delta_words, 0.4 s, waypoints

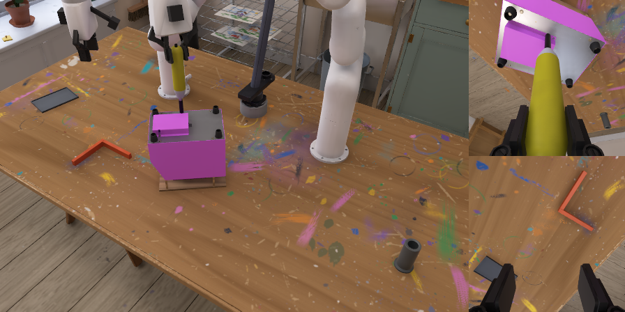R -425 597 1145, 1 100 0, -6 0 -100, 60. L -149 539 1018, 12 94 -31, 89 3 45, 33. Camera 928, 0 66 75, 100 -1 0

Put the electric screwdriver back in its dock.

R right 0 tipaway 0 L down 2 tipaway 0 close 33
